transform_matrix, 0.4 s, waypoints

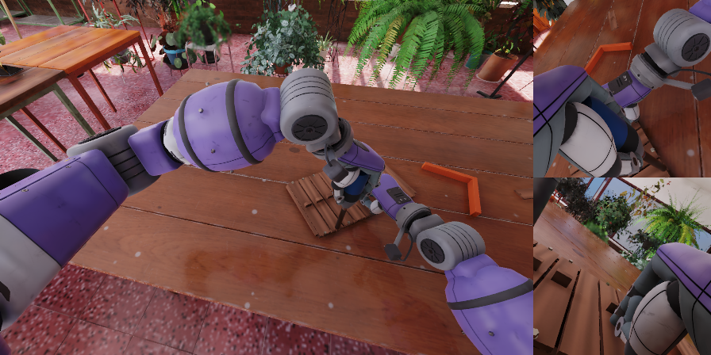R 552 -147 21, 48 27 -83, 72 41 56, 0, tips 21 44 81, 18 47 124, 7 44 75, -10 40 66. L 446 -88 141, -6 -5 -100, -50 87 -2, 27, tips 18 -27 124, 21 -69 125, 4 -68 124, -13 -65 122. Base. Head 13 50. Camera 180 17 476, 63 14 -77, 22 -97 0
right matrix: -0.493 0.722 0.485 0.552 0.870 0.411 0.273 -0.147 -0.003 0.556 -0.831 0.021; gripper: 0.000; thumb: 0.021 0.044 0.081; index: 0.018 0.047 0.124; middle: 0.007 0.044 0.075; ring: -0.010 0.040 0.066
left matrix: -0.865 -0.498 -0.058 0.446 -0.496 0.867 -0.052 -0.088 0.076 -0.017 -0.997 0.141; gripper: 0.027; thumb: 0.018 -0.027 0.124; index: 0.021 -0.069 0.125; middle: 0.004 -0.068 0.124; ring: -0.013 -0.065 0.122
base: 0.000 0.000 0.000
head: 0.225 0.874

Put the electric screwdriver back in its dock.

right matrix: -0.493 0.728 0.476 0.551 0.870 0.415 0.266 -0.147 -0.004 0.545 -0.839 0.013; index: 0.018 0.044 0.123; middle: 0.007 0.044 0.074
left matrix: -0.835 -0.510 -0.205 0.466 -0.445 0.846 -0.293 -0.057 0.323 -0.154 -0.934 0.132; gripper: 0.011; thumb: 0.018 -0.056 0.113; index: 0.020 -0.051 0.120; middle: 0.004 -0.061 0.122
head: 0.223 0.874
